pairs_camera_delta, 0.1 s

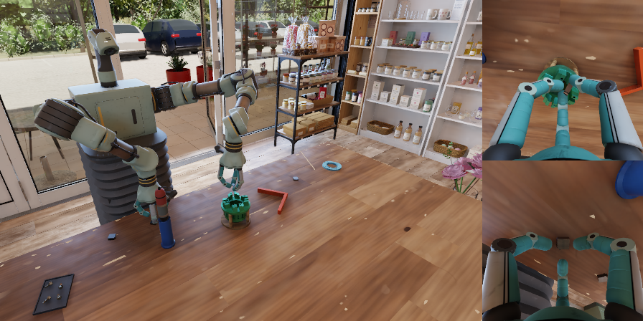R -321 211 1066, 1 89 45, -66 35 -66, 37, tips 0 -26 132, 23 13 133, -24 14 132. L -36 93 1065, -7 89 45, 32 -41 85, 14, tips 0 20 146, 6 -4 141, -16 -9 146. Base. Camera 1460, -1 -89 -46

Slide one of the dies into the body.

R: position x=+0 y=+0 z=+0 grip=-1 thumb thumb_x=+0 thumb_y=+1 thumb_z=+0 index index_x=+0 index_y=+0 index_z=+0 middle middle_x=+0 middle_y=+0 middle_z=+0 | L: position x=+0 y=+1 z=+1 rotation rx=-0.1 ry=+0.1 rz=+0.1 grip=-14 thumb thumb_x=+0 thumb_y=-8 thumb_z=-4 index index_x=+0 index_y=+1 index_z=+0 middle middle_x=+9 middle_y=+12 middle_z=-7
